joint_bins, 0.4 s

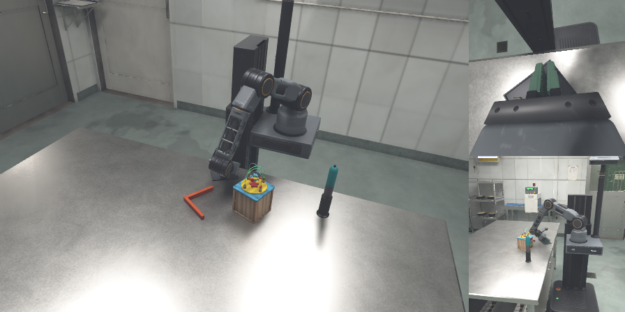R joints 112 59 93 -20 80 -11, -124 -289 25, -4 81 -59, 100 4 0, 6. Torso joints 480. Base. Camera 270 -1441 872, -27 80 -54, 94 35 5

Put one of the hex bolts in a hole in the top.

129 114 137 128 132 126 1 128 128 128 128
